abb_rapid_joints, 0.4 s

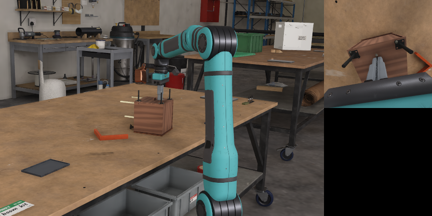R joints 37 4 99 0 77 -48, 564 -385 169, 1 0 -100, -19 98 0, 2. Base. Camera -501 1337 555, 51 -83 -21, -85 -53 3
MoveAbsJ [37.5,3.9,98.7,0.2,77.3,-48.5], vmax, fine, tool0;
g_MoveTo 1.8;
Set_base [0.0,0.0,0.0];

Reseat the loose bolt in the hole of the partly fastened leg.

MoveAbsJ [37.5,3.8,98.4,0.5,77.5,-48.6], vmax, fine, tool0;
g_MoveTo 16.8;
Set_base [0.0,0.2,0.0];
